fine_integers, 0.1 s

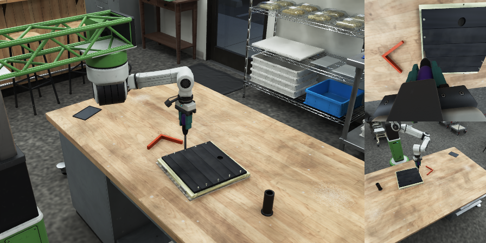R 738 75 177, 0 0 -100, -1 -100 0, 35. Base. Camera -260 -1133 1077, 55 68 -49, 77 -63 -1
73842,7452,17675,-31388,83,-12,3458,0,0,0

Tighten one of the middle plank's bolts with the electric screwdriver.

73858,7456,17341,-31353,84,6,0,0,-1,0
